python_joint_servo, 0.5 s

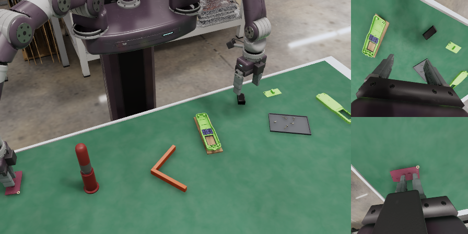R joints 51 66 16 59 0 39 -126, 382 -575 803, 0 1 -100, 97 -26 -1, 19. L joints 9 25 31 98 0 25 0, 423 248 918, 0 0 -100, -17 99 0, 80. Torso joints 745. Base. Camera 1167 -399 1682, -64 32 -69, 44 90 1
right.servo_j([0.882, 1.158, 0.280, 1.033, 0.001, 0.678, -2.204])
right.gripper.move(0.019)
left.servo_j([0.163, 0.443, 0.536, 1.718, -0.004, 0.445, 0.008])
left.gripper.move(0.080)
torso.move(0.745)
base.move(0.000, 0.000, 0.000)

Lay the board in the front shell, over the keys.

right.servo_j([0.885, 1.233, 0.271, 0.977, 0.001, 0.664, -2.207])
